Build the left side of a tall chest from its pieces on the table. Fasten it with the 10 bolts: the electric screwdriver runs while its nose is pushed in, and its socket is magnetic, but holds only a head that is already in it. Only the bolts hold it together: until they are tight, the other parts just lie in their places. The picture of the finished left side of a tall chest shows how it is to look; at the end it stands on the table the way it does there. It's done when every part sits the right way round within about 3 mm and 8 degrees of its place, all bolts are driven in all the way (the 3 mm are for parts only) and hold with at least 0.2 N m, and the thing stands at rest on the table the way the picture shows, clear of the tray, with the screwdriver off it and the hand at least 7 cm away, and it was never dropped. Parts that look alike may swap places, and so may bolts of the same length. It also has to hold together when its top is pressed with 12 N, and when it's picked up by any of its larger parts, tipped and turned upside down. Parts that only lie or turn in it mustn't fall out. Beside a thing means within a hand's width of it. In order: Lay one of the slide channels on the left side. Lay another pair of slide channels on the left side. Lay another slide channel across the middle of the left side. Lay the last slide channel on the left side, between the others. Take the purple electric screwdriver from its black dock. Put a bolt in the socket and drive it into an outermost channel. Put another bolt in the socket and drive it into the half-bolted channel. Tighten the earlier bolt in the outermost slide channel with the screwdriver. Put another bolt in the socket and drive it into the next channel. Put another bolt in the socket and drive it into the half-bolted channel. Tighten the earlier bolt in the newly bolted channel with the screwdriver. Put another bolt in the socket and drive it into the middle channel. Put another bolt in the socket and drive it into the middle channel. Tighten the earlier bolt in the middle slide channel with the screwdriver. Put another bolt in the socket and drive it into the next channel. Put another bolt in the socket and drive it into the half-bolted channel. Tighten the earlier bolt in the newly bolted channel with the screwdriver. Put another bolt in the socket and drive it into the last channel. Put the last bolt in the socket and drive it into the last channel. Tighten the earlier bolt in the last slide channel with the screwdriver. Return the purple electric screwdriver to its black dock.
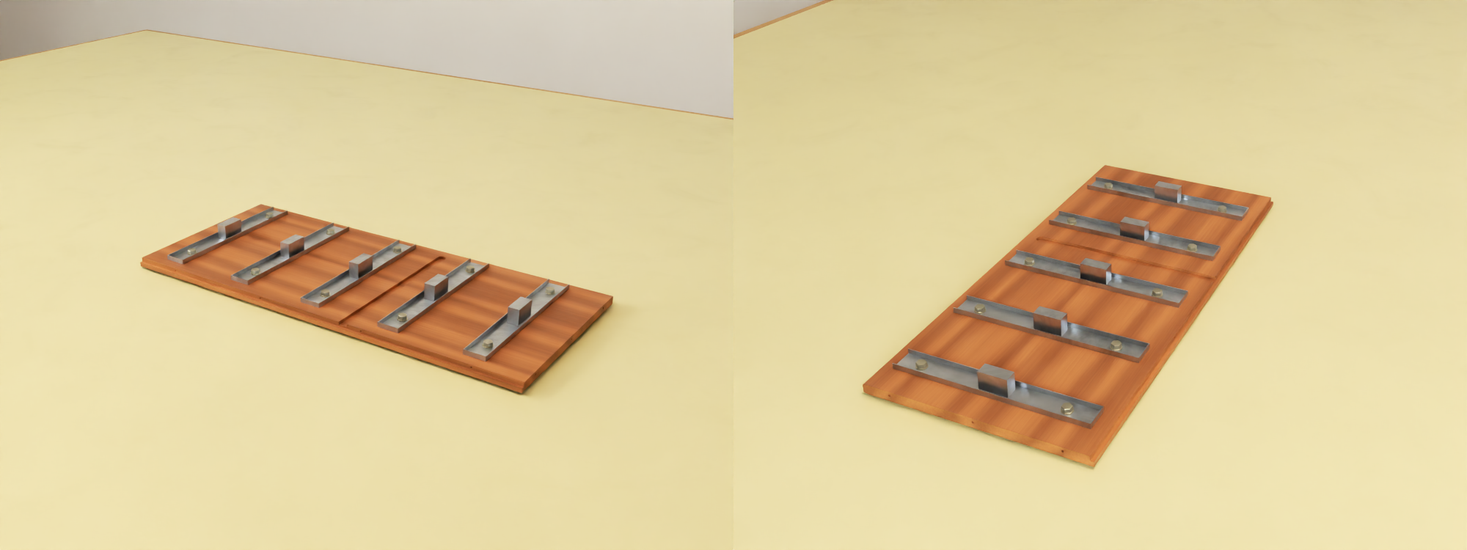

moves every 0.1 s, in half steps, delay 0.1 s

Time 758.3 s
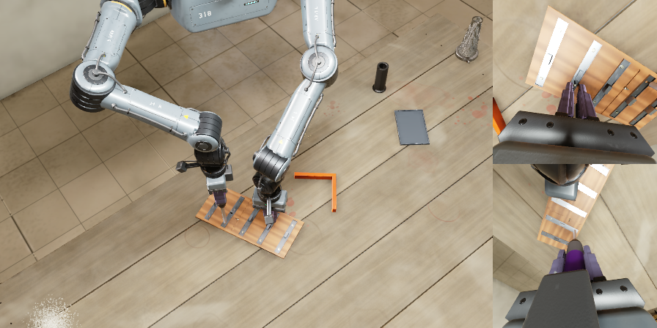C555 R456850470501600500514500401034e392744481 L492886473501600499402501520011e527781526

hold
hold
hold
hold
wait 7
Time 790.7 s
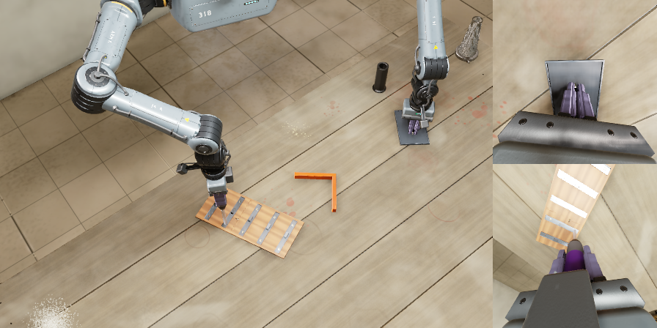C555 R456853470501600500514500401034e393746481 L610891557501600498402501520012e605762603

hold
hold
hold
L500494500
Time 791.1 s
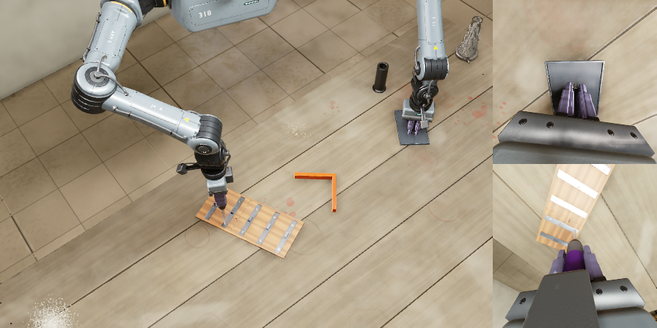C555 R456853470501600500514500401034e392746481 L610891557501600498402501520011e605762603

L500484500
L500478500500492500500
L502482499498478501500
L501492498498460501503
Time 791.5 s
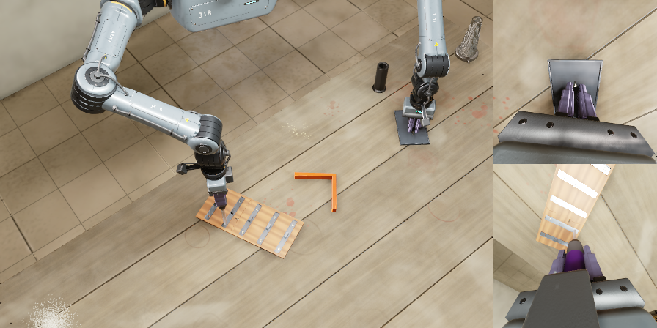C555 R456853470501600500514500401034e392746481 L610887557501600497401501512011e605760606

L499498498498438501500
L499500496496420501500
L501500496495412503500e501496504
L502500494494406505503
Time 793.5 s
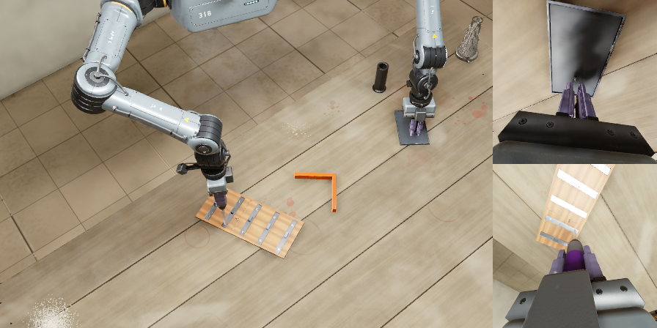C555 R456853470501600500514500401034e392746481 L610887551501598480600500502009e605760613

hold
hold
hold
hold
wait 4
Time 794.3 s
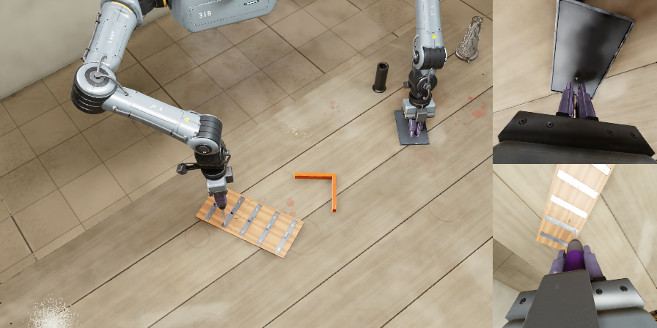C555 R456853470501600500514500401034e392746481 L609888551501598480600500505009e605761613

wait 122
L500502500
L500504500500502500500
L500510500500506500500
L499514502500508500500
L499514502500508500500
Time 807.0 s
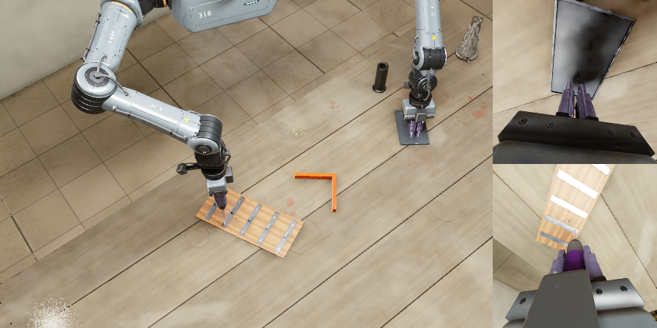C555 R456853470501600500514500401034e392746481 L609889551500598480600500502009e605762612

L500510500500506500500
hold
L500502500500500500490
hold
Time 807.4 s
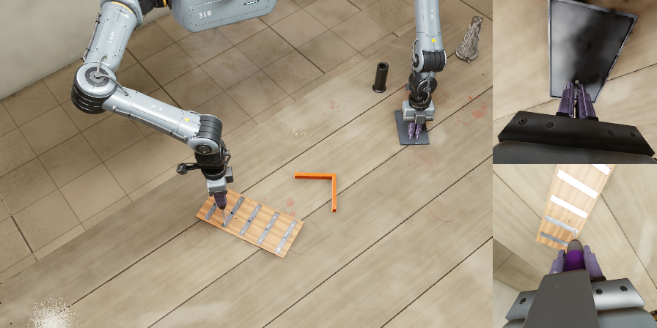C555 R456853470501600500514500401034e392746481 L609891552499598480600501499010e605763611

hold
hold
hold
hold
hold
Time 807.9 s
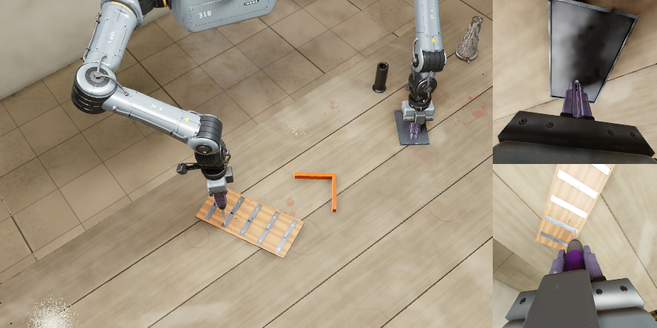C555 R456853470501600500514500401034e392746481 L609891552499598481600501499001e605763611

hold
hold
hold
hold
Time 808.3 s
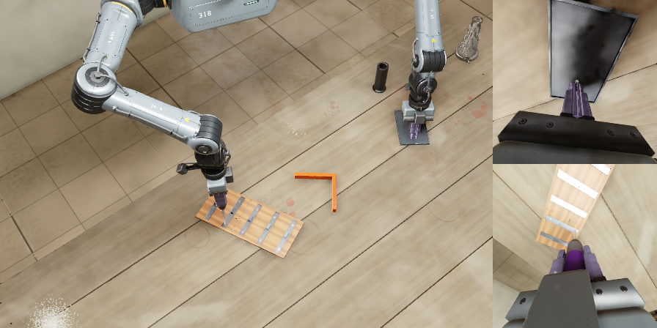C555 R456853470501600500514500401034e392746481 L609891552499598480600501499002e605763611

hold
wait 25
L502496501
L502486501
L499468498498502499500
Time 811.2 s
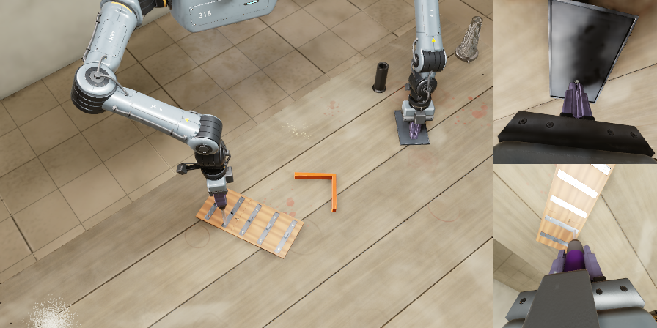C555 R456853470501600500514500401034e392746481 L609890552499598480600501499002e605762612

L494450494498508499500
L481448486498520499500
L458464473499538498500
L437480460495556494500
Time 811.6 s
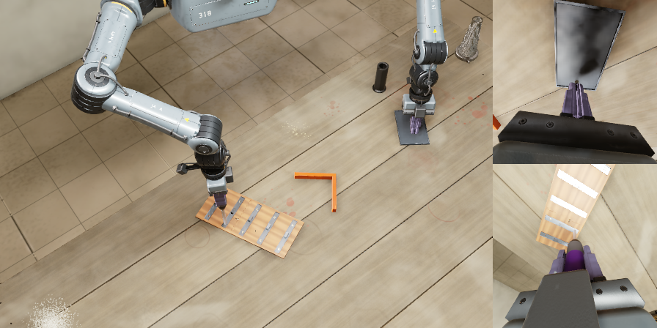C555 R456853470501600500514500401034e393746481 L604880548497598479598499482002e605757615

R501502498 L420492448494570494500
R500504500 L412498444492578493500
R500506500 L411500442488580492500
R500508500 L412502446486580490500e498522458
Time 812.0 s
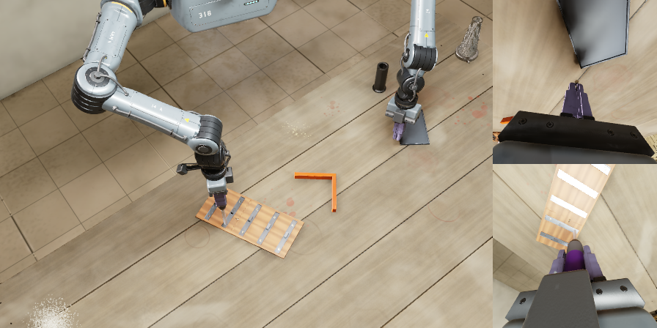C555 R456853470501600501514501401034e393746481 L588879538491597477577492437002e605762609

L412502444485580489500
L414500440483580488500
L411500444483578488500
L411500444481578488500
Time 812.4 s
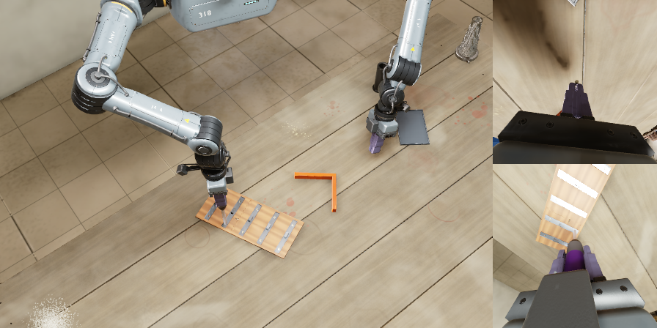C555 R456853470501600501514501401034e393746481 L568879526483595473526478406002e604767598

L412498444479578487500e489522440
R502506501 L414498445477576487500
L414498445475576486500
R500506500 L412500446473576486500
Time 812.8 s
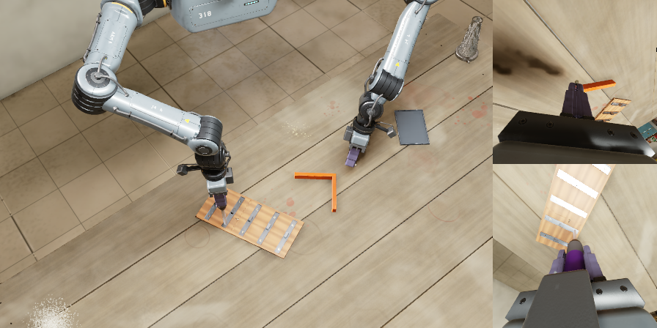C555 R456853470501600501514501401034e393746481 L548879513475592470466462414002e600773585

L412500444471574485500
L412498446470574482500e471514431
L412496444468574482500
R502506501 L412498444465572483500
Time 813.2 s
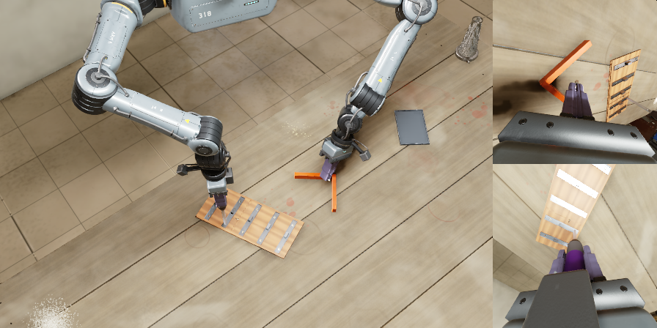C555 R456853470501600501514501401034e393746481 L528879501467588466422455458002e593776570

L412500444465572483500
L412500444464570481500
R500506500 L415498443462568480500e449502428
L416498447462568480500
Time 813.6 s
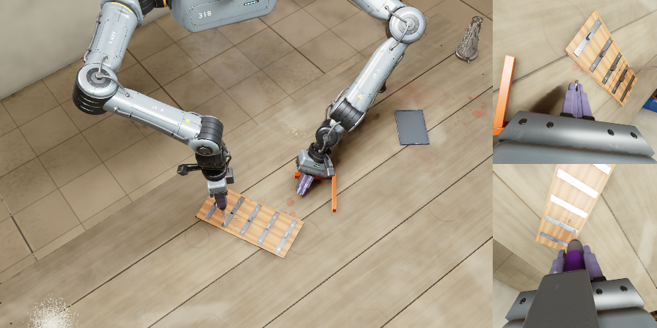C555 R456853470501600501515501401034e393747481 L508879488459583463409463518002e583779554

L418496446460566480500
L425500452462560482500
L436502462469548486500
L451506468476536489500
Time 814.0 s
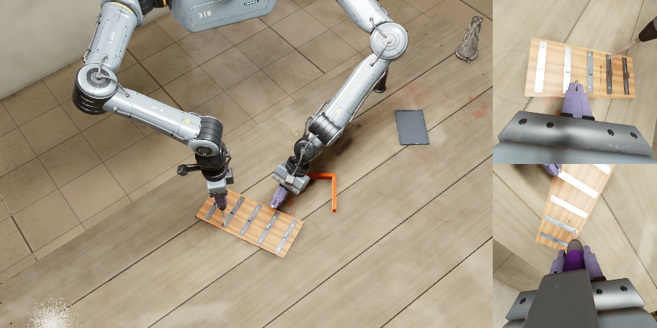C555 R456854470501600501514501401034e393747481 L490878477452578460426488566002e570779542

L460514473482526490500
R500506500 L467524477489516495500
L474532484494508498500
L483532487
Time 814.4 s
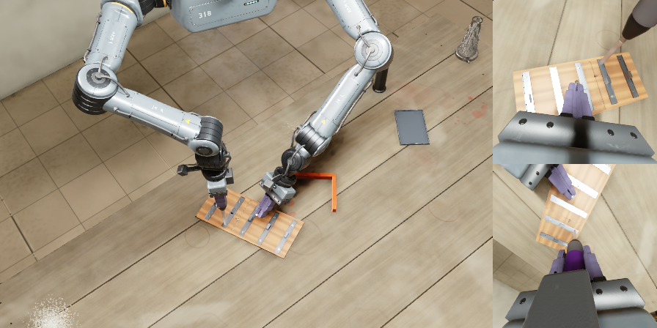C555 R456854470501600501515501401034e393747481 L482882471449576460439500579002e561782537

R502506501 L490526493
L495516496
L498510499
R499506502 L500510500
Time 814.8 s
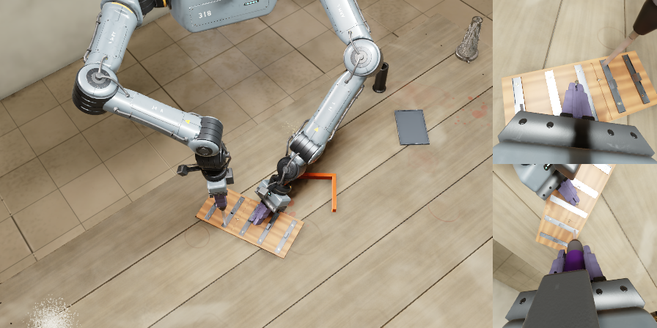C555 R456854470501600501515501401034e393747481 L479887469449576460439501579002e557785537

L500508500
R500506500 L500506500
hold
R500506500
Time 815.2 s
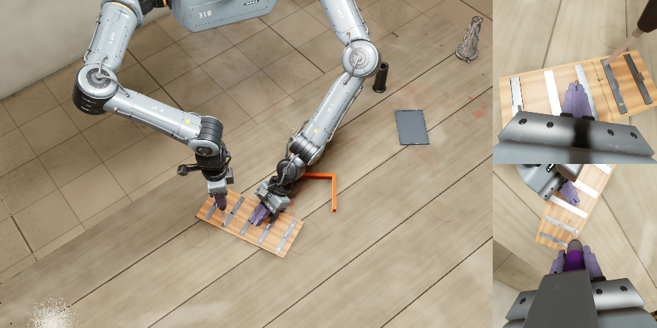C555 R456854470501600501516501401034e393747481 L479888469449576460439501579002e556786537

hold
hold
hold
hold
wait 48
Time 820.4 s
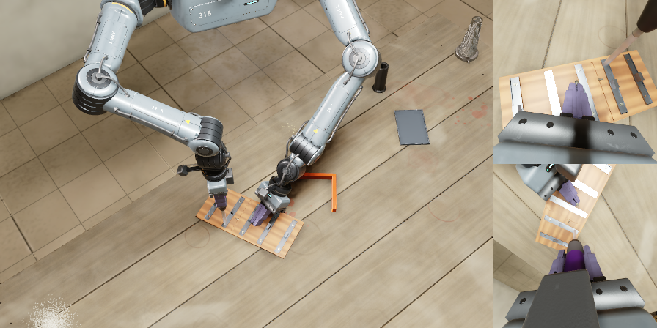C555 R456854470501600501514501401034e393747481 L479888469449576460439501579002e556786537

hold
hold
hold
hold
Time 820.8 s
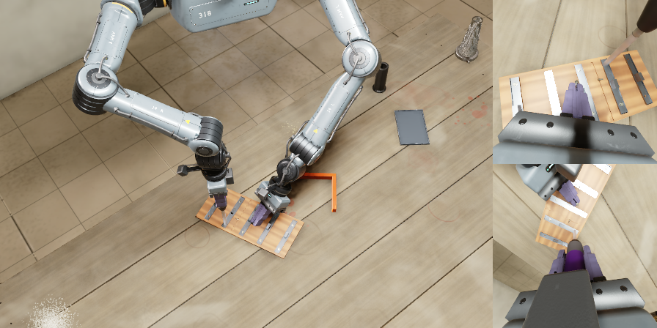C555 R456854470501600501514501401034e393747481 L479888469449576460439501579002e556786537

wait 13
R500502500499496498500
R500498500499492498500
R500490500
R501482502
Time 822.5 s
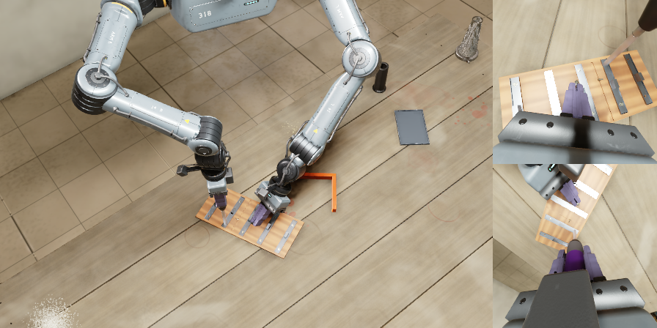C555 R456853470501600501518500402034e392746481 L479888469449576460439501579002e556786537

R505470506500500500500
R508470515 L500506500501500498500
R518482537500502500500
R529494557500504500500
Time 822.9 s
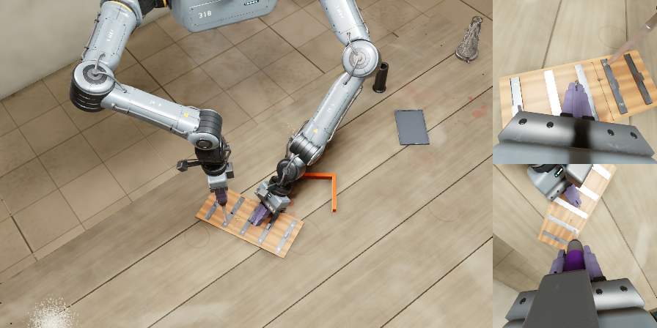C555 R458848473502600500518500402034e392744481 L479888469449576460439501579002e556785537

R535498565
R535500565502504501500
R524504551
R515508532500502500500
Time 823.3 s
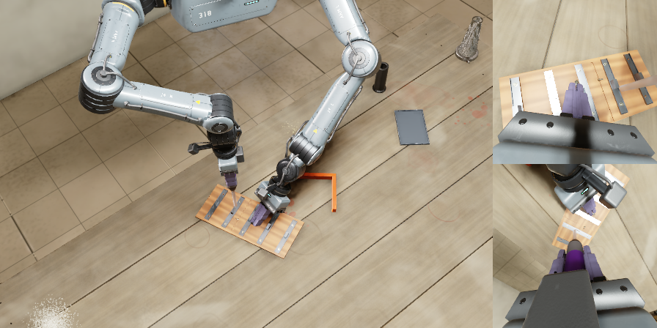C555 R465848487501600501515500401034e399746481 L479888469449576460439501579002e556786537

R507514517
R502518507
R499512502
R500504500
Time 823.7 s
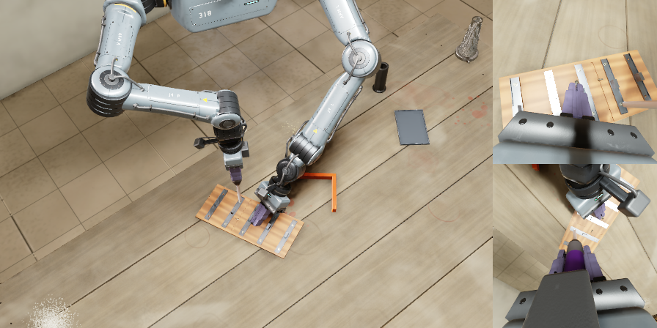C555 R467852490501600500514500401034e401749481 L479888469449576460439501579002e556786537

R500502500
R500504500
R500504500
R500504500
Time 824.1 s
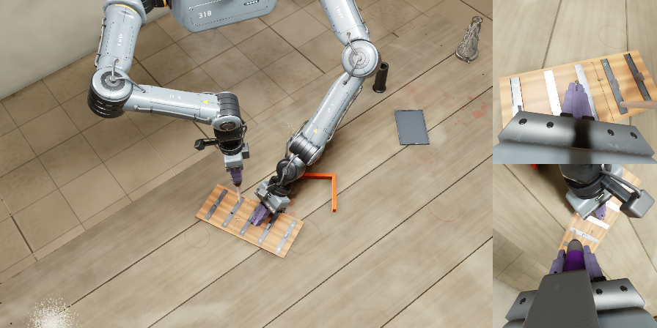C555 R467852490501600500514500401034e401749481 L479888469449576460439501579002e556786537

R500506500
R499508502
R499508502
hold
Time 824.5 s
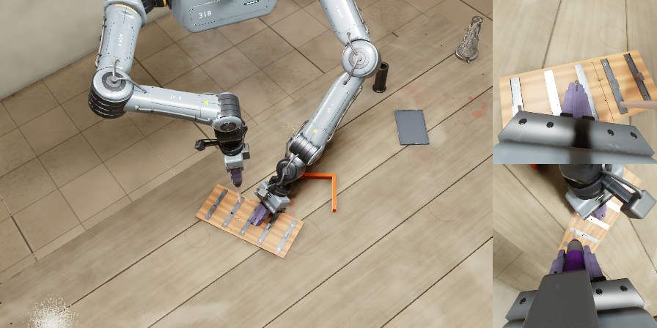C555 R467853490501600500514500401034e402750481 L479888469449576460439501579002e556786537

R498508501
hold
R499508502
hold
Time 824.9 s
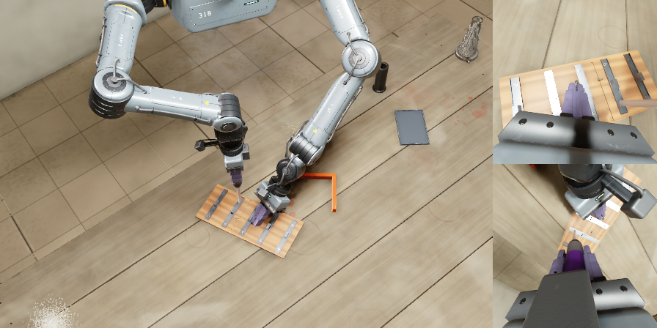C555 R467853490501600500514500401034e402750481 L479888469449576460439501579002e556785537

hold
R500508500
hold
R500506500
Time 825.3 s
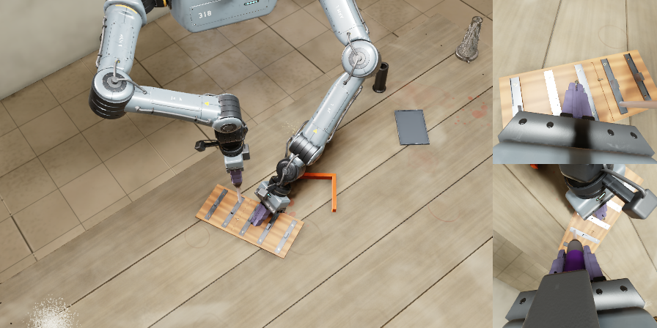C555 R467854490501600501514500401034e402750481 L479888469449576460439501579002e556786537

hold
hold
R500506500
hold
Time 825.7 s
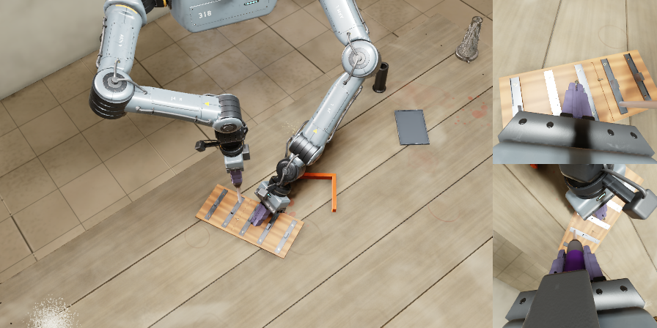C555 R467854490501600501514501401034e402750481 L479888469449576460439501579002e556786537

hold
R499506502
hold
hold
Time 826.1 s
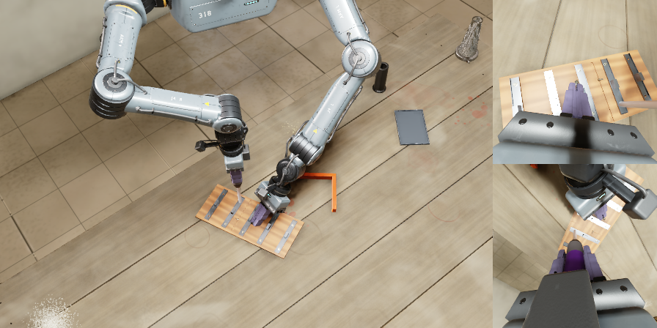C555 R467854490501600500514500401034e402750481 L479888469449576460439501579002e556786537

R500506500
hold
hold
hold
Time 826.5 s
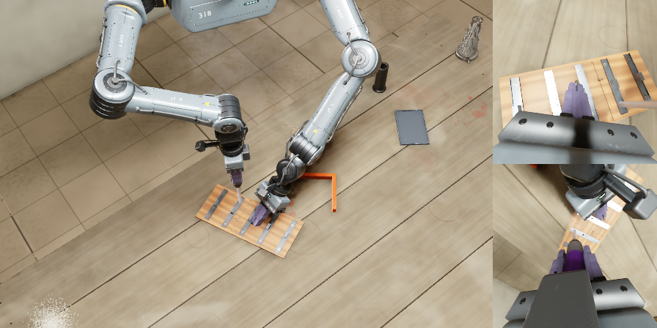C555 R467854490501600500515500401034e402750481 L479888469449576460439501579002e556785537

hold
hold
hold
hold
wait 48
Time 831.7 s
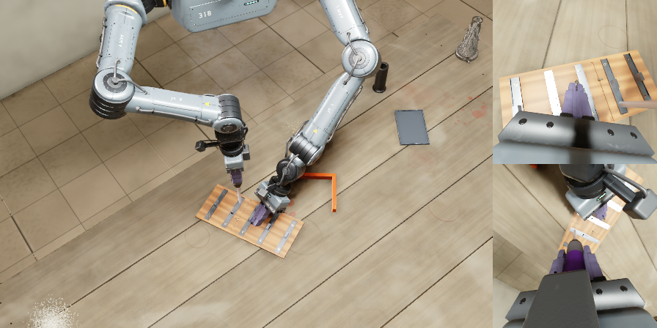C555 R467854490501600500514500401034e402750481 L479888469449576460439501579002e556786537

hold
hold
hold
hold
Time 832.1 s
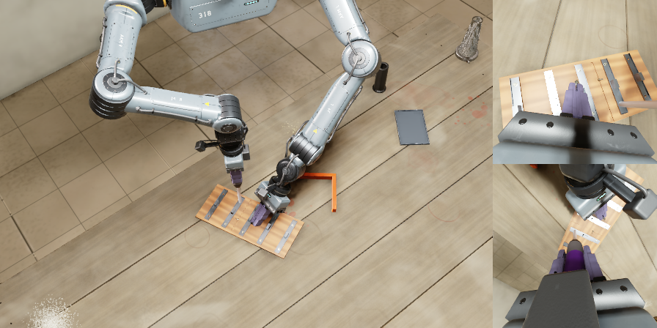C555 R467854490501600500514500401034e402750481 L479888469449576460439501579002e556786537

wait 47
R500502500501496498500
R500498500501492498500
R499488502
R499478502e496480499
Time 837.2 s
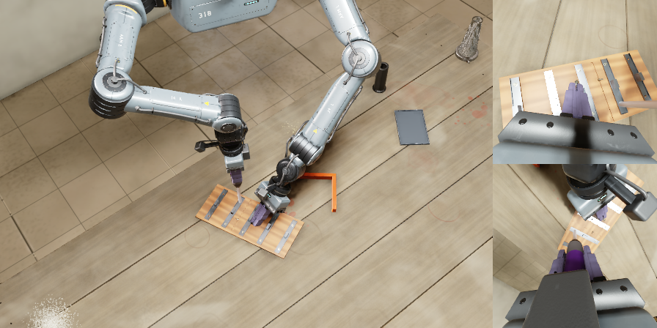C555 R467852490501600500518500402034e401750481 L479888469449576460439501579002e556786537

R500458500
R499444498500502500500 L499502502
R500434500500504500500 L499492504500500500500
R500434500500504500500 L497480510497500503500
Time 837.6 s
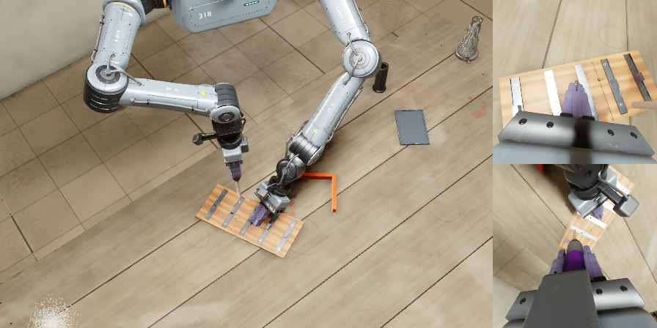C555 R467841490502600501516500401034e399742481 L479887470449576460439501579002e557785537

R501450498499504502500 L491470524493500510500
R500470500 L481472549486500519500
R501486502 L472480573479500527500e544530553
L465486581476500532500
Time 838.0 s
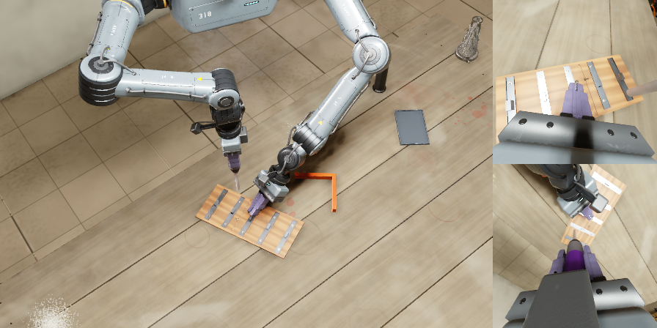C555 R467834490501600500514500401034e398738481 L475882480440564453439501579002e566787544

L468488570476500530500
L474488551480500523500
R501498498 L478488525488500513500
L482488505496500507500
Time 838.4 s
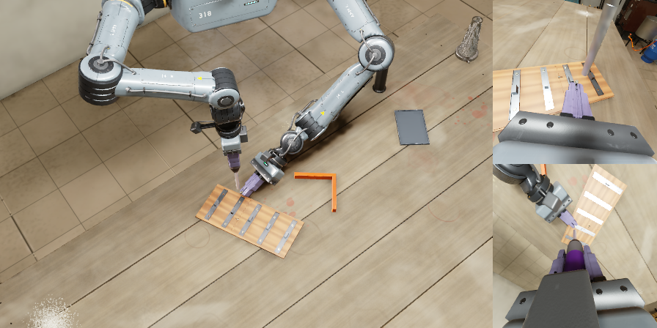C555 R467834490501600500514500401034e399738481 L469879491430546445439502579002e569795553

L489492497
hold
hold
hold
hold
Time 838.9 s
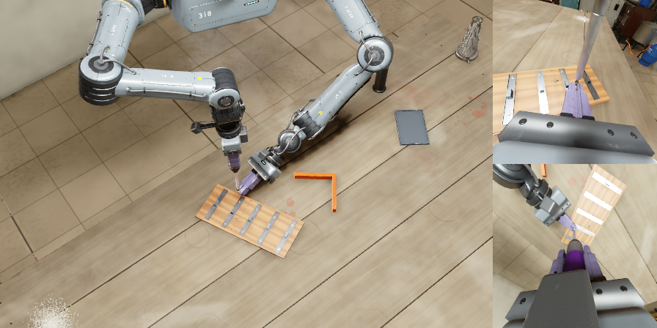C555 R467834490501600500514500401034e399738481 L468878491430545445439501579002e568796553

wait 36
B501499500
B505492500
B513479500
B520469500
B521467499
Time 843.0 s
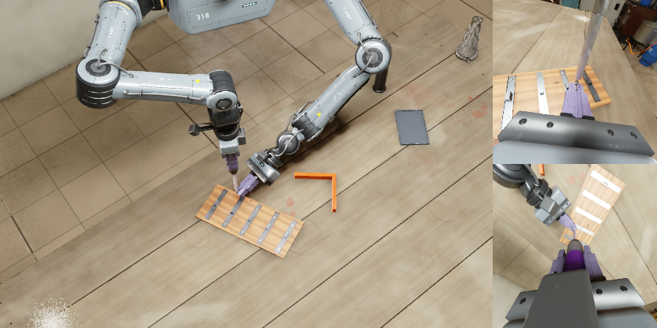C555 R463834485501600500515500401034e393738473 L464878486430545445439501579002e562796546

B517473499
B508487500
hold
hold
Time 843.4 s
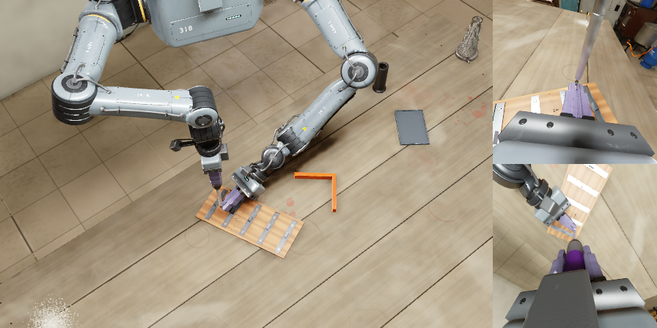C555 R455834476501600500514500401034e387738467 L456878477430545445439501579002e556796539

hold
hold
hold
hold
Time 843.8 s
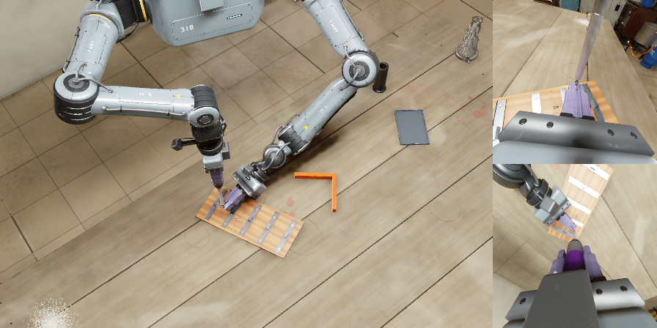C555 R455834476501600500514500401034e387738467 L456878477430545445439501579002e557796540

hold
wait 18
L500498500
hold
hold
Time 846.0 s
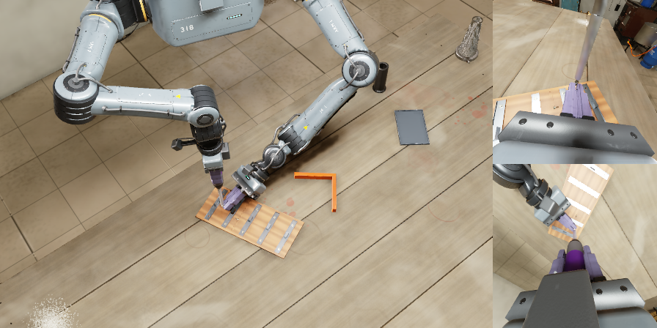C555 R455834476501600500514500401034e387738467 L456878477430545445439501579002e557796540

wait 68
L500498500
L500494500
L501492498
L501492498
